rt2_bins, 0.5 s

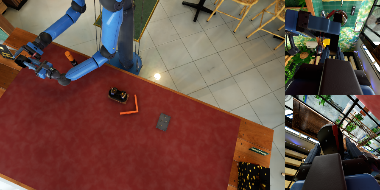R 608 -33 238, 84 51 19, -28 69 -67, 84. L 578 13 270, 47 -86 22, 84 51 19, 23. Base. Camera 392 765 1154, -24 -20 -95, -78 62 7

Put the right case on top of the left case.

0 128 128 128 128 128 128 135 128 128 128 128 128 128 255 128 128 128
